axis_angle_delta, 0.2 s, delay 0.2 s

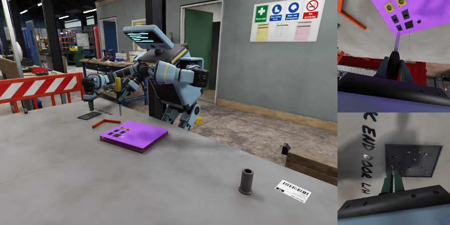R 553 -320 39, -1 0 -100, 83 55 0, 6. L 609 199 232, 65 -27 -71, 38 93 0, 30. Base. Camera 1184 1174 523, -66 -68 -32, -71 70 0

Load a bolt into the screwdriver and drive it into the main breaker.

right position: -0.3 0.2 -1.3; rotation: -0.17 -0.19 -0.97 1.4; gripper: 0.8
left position: 0.0 0.0 0.1; rotation: -0.26 -0.84 0.48 0.2; gripper: 0.0
base: 0.0 0.0 0.0
